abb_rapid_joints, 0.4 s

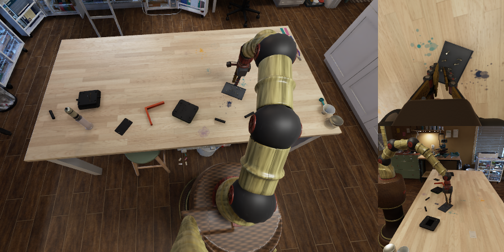R joints 15 46 28 61 -1 39 85, 743 -194 62, 8 -4 -100, -98 16 -9, 13. Torso joints 255. Base. Camera 41 184 964, 41 -4 -91, -9 -100 0
MoveAbsJ [15.1,45.5,28.1,61.4,-0.9,39.2,85.2], vmax, fine, tool0;
g_MoveTo 13.2;
Set_torso [255.0];
Set_base [0.0,0.0,0.0];

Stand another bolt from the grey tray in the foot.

MoveAbsJ [13.0,47.0,28.5,60.6,-2.9,37.8,99.4], vmax, fine, tool0;
g_MoveTo 12.9;
